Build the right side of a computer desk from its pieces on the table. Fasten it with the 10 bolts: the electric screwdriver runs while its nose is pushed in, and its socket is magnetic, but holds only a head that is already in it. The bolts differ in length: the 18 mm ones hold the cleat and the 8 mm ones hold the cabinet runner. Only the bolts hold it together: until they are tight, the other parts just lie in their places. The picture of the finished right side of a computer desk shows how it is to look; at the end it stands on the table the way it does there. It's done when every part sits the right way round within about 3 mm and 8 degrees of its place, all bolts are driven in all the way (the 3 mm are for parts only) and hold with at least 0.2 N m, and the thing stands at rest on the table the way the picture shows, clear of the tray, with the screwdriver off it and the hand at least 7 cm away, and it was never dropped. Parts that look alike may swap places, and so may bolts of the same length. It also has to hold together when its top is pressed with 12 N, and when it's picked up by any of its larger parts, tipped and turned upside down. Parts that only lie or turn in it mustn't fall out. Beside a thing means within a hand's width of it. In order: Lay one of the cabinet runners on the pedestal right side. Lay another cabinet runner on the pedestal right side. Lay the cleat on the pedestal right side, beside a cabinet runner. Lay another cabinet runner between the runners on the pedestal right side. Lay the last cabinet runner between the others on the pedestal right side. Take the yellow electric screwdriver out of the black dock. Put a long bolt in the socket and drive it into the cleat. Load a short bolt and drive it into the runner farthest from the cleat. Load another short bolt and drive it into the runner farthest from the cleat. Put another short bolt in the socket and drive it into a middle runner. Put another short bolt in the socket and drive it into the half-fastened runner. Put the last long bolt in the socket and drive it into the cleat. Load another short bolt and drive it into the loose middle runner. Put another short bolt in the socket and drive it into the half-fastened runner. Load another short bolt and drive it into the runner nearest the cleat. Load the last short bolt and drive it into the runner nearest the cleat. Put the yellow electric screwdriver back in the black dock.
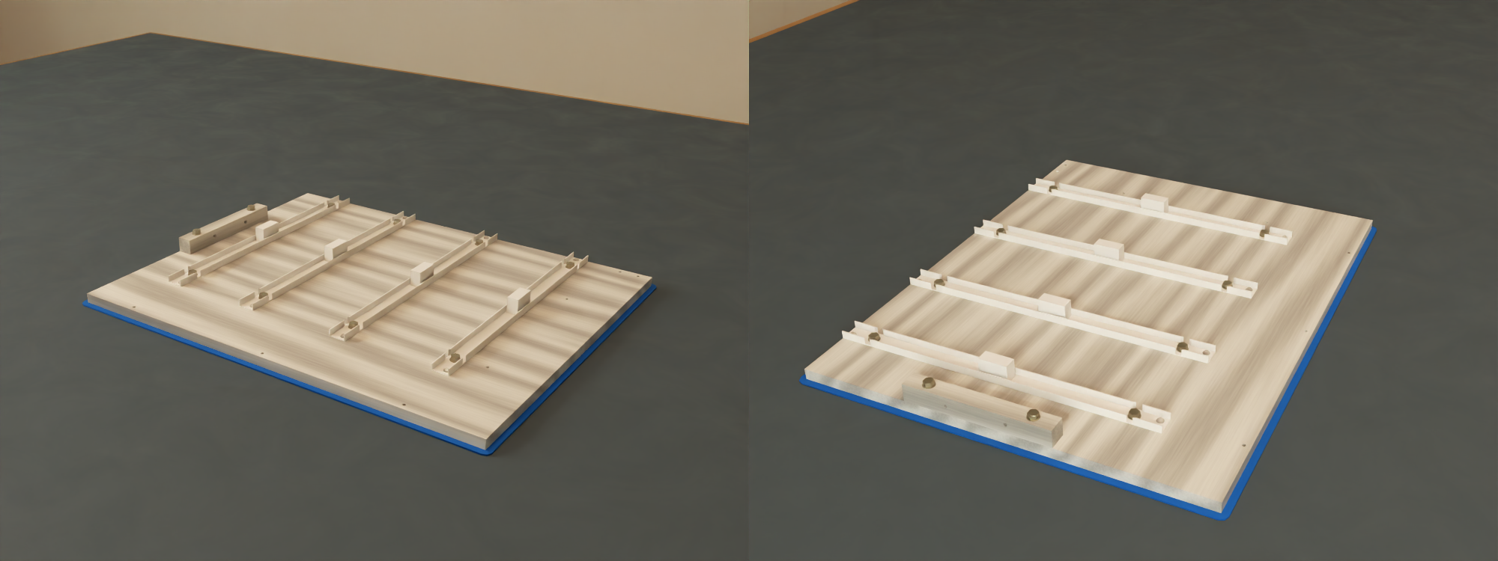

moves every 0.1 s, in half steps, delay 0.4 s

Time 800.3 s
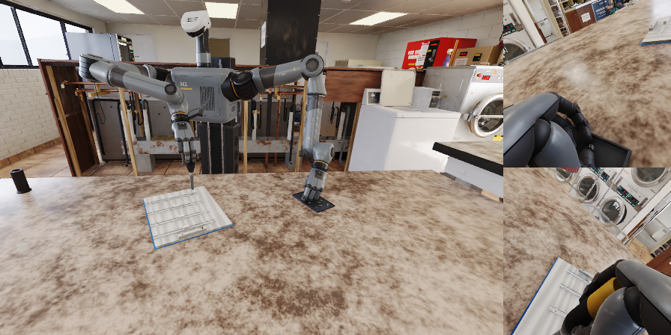C522 R442575465503600497534496406027t517527623i526570624m506570624r486542556e347498497 L556617460471596502516502599002t517466608i525441609m506456575r487460566e563493516

Ri500484496m499483493
Ri500484496m499483493
Ri500484496m499483493 L500500500
Rt503534486i500483495m499483493
Ri500483495m499483493
Ri500484495m499483493 Lt500498500i500502500
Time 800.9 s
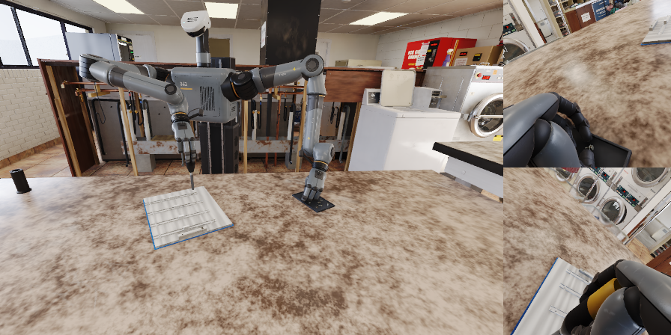C522 R442575465503600497534496406027t517527623i526570624m506570624r486542556e347498497 L556618460471596502516502599002t517467608i525441609m506456575r487460566e563493516

Ri500484496m499483493 Lt500495500i500505500
Rt505534486i500484496m499483493 L500502500i500505500
Ri500484496m499483493 L500504500t500496500i500505500
Ri500484496m499482493 Lt500497500i500505499
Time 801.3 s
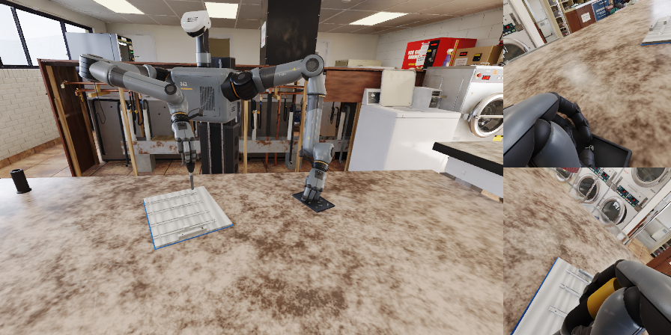C522 R442575465503600497534496406027t516527623i526570624m506570624r486542556e347498497 L556618460471596502516502599002t517467608i525441609m506456575r487460566e563493516

Ri500484495m499483493 Lt500501500i500501499
Ri500484495m499483493 Lt500500499i500502498m500500498r500500499
Ri500484495m499483493 Lm500500497r500500498
Ri500484496m499483493 Lt500499500m500500497r500500497
